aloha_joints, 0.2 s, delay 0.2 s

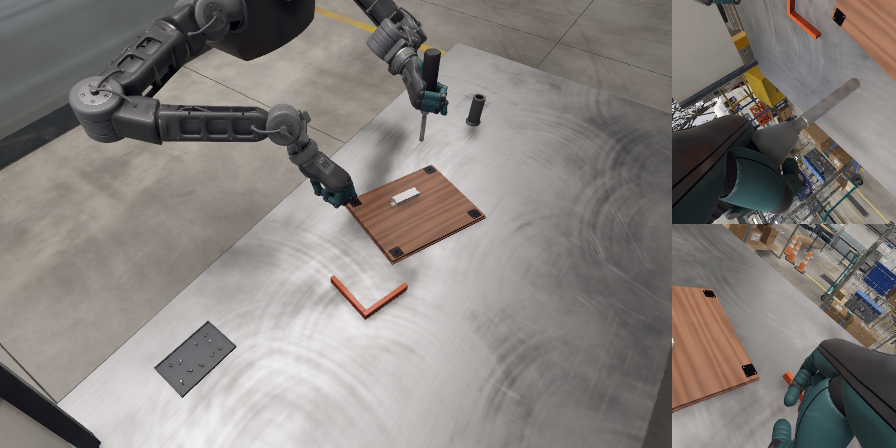R joints 23 83 -34 127 56 -54 39, 471 -331 172, 0 0 -100, 99 17 0, 7, tips 18 31 107, 18 63 108, 6 44 74, -10 40 66. L joints 49 13 -58 110 -4 -73 -44, 599 -38 321, 93 33 -18, -28 93 25, 0, tips 35 -62 104, 20 -36 74, 5 -36 73, -9 -32 69. Torso joints 331. Base. Camera 903 -928 962, -37 53 -76, 81 58 0
[0.849, 0.219, -1.006, 1.919, -0.063, -1.267, -0.774, 0.00, 0.035, -0.062, 0.104, 0.020, -0.036, 0.074, 0.005, -0.036, 0.073, -0.009, -0.032, 0.069, 0.403, 1.450, -0.596, 2.212, 0.976, -0.948, 0.679, 0.08, 0.018, 0.031, 0.107, 0.018, 0.063, 0.108, 0.006, 0.044, 0.074, -0.010, 0.040, 0.066, 0.331, 0.000, 0.000, 0.000]

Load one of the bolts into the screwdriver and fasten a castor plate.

[0.865, 0.187, -1.011, 1.883, -0.042, -1.243, -0.784, 0.00, 0.034, -0.074, 0.096, 0.021, -0.042, 0.052, 0.006, -0.043, 0.051, -0.009, -0.042, 0.046, 0.403, 1.449, -0.596, 2.211, 0.977, -0.946, 0.678, 0.07, 0.018, 0.031, 0.107, 0.017, 0.063, 0.108, 0.006, 0.044, 0.074, -0.010, 0.040, 0.066, 0.331, 0.000, 0.000, 0.000]
